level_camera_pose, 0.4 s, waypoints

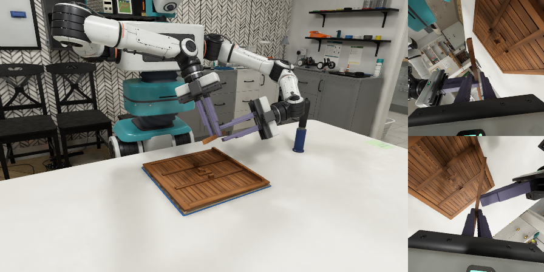R 43 280 772, 38 87 -32, 89 -43 -12, 9. L 72 290 807, -91 26 -33, 37 87 -32, 25. Base. Camera 457, 1 35 94, 100 -3 0
R511570443538587468589457488009 L518572452409526467537587468025 B500500500

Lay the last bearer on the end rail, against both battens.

R506573442534589471582457462000 L526570455409526467537587468025
